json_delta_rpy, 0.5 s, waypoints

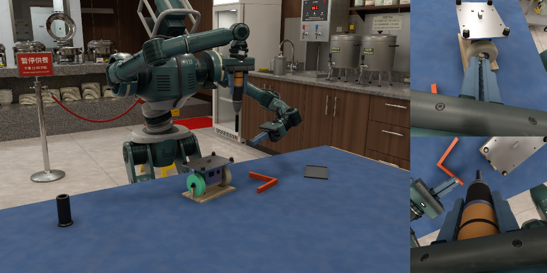R 434 99 379, 0 -1 -100, -26 -97 1, 36. L 430 184 169, -1 -93 -38, -99 5 -11, 3. Base. Camera 1632 -723 590, -84 48 -26, 50 87 -1

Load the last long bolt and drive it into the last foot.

{"right": {"position": {"x": -2.7, "y": 5.7, "z": -4.2}, "rotation": {"roll": 0.1, "pitch": 0.2, "yaw": 0.3}, "grip": 0.28}, "left": {"position": {"x": -0.2, "y": -67.8, "z": 0.4}, "rotation": {"roll": -14.6, "pitch": 6.6, "yaw": 1.2}}, "base": {"forward": -0.8, "left": 0.9, "turn_left": 0.0}}
